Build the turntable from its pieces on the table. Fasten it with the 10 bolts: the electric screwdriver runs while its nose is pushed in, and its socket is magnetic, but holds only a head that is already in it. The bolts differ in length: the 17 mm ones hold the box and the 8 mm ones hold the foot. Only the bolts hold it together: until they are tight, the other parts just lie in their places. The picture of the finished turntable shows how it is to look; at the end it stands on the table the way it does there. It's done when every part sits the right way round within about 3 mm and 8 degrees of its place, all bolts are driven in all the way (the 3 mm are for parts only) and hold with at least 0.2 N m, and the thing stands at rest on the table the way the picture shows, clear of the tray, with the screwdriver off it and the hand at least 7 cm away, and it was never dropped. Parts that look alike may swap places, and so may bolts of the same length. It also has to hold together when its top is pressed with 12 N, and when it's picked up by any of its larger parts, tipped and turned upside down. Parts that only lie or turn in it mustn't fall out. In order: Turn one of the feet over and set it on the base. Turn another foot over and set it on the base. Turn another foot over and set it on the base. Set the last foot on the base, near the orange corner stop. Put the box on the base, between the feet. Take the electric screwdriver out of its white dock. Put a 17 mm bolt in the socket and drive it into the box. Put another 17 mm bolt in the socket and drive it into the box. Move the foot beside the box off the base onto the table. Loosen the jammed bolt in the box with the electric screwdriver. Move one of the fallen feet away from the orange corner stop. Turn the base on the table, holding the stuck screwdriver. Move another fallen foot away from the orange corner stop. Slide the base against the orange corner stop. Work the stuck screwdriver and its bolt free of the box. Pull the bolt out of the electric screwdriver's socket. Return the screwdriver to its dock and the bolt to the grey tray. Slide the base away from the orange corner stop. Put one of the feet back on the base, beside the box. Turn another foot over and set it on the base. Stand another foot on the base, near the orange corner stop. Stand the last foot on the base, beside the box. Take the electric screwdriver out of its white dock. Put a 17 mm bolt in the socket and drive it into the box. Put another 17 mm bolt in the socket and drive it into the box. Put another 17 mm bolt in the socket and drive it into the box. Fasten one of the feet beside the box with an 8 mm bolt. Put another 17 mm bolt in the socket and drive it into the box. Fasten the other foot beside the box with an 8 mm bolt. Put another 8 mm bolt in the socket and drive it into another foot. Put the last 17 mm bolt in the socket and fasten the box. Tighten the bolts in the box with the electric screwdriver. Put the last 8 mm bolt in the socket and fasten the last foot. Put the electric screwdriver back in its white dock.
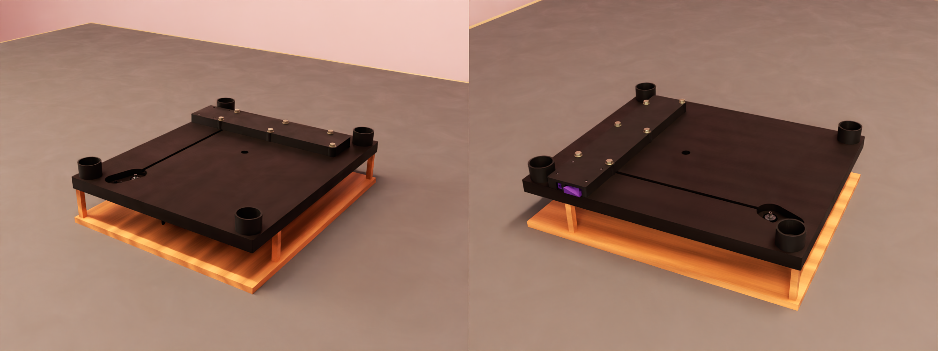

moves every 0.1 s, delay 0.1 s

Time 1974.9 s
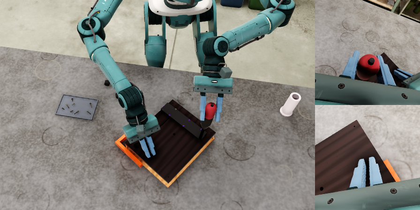C557 R497753363527579446411499455009e444702455 L542709368492560421400495507034e603683460

hold
hold
hold
hold
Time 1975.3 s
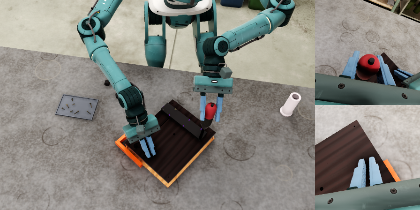C557 R497753363527579446411499454009e444702455 L542709368492560421400495507034e603683460

hold
hold
hold
hold
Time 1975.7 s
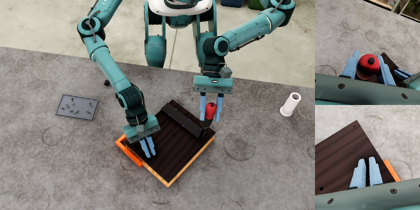C557 R497753363527579446411499454009e444702455 L542709368492560421400495507034e603683460

L523503498
R489529500 L524503498
L525503499500496501500
L526502499499496501500
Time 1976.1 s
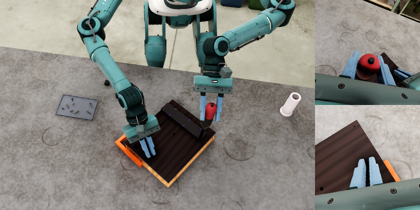C557 R497753363527579446411500454009e444702455 L542709369491560421400495507035e604683460

R488529500 L527502497
hold
hold
hold
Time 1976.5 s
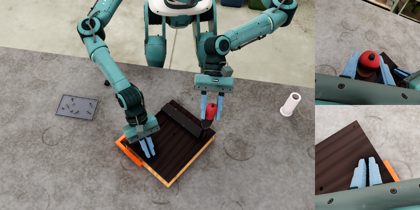C557 R497753362528579446411500454008e444702455 L542709369490560420400494508034e605683460

hold
hold
hold
hold
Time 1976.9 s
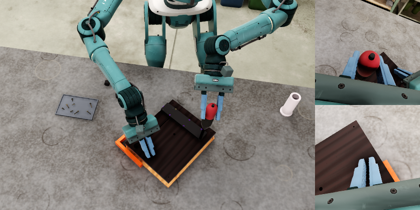C557 R497753362528579445411499454008e444702455 L542709369490559420400494508034e605683460

hold
hold
hold
hold
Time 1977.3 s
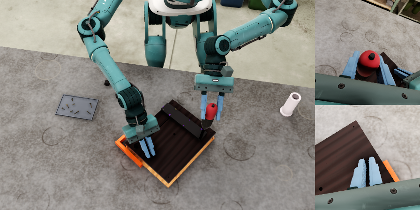C557 R497753362528579445411500454009e444702455 L542709369490559420400494508034e605683460

hold
hold
hold
hold
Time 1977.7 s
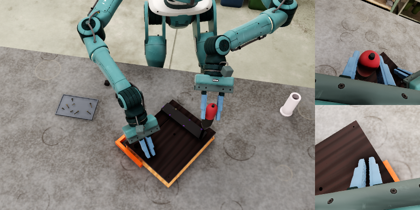C557 R497753362528579445411500454009e444702455 L542709369490559420400494508034e605683460

hold
hold
L525503495
hold
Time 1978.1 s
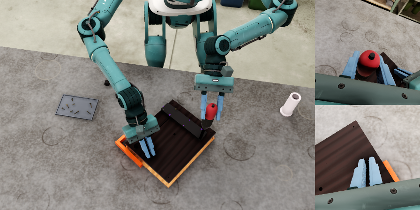C557 R497753362528579445411499454009e444702455 L542709369490559420400494508034e605683460

L525503496
R489529501
hold
hold
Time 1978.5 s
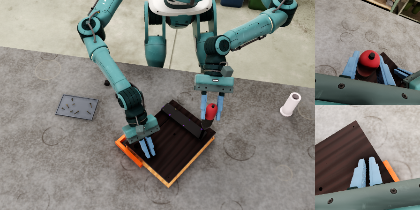C557 R497753362528579445411499454009e444702455 L542709369490559420400494508034e605683460

hold
hold
hold
hold
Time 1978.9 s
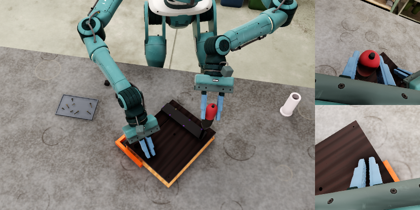C557 R497753362528579445411499454009e444702455 L542709369490559420400494508034e605683460

hold
hold
hold
R489529501
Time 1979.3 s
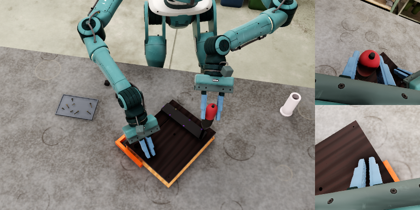C557 R497753362528579445411499454009e444702455 L542709369490559420400494508034e605683460

hold
hold
hold
hold
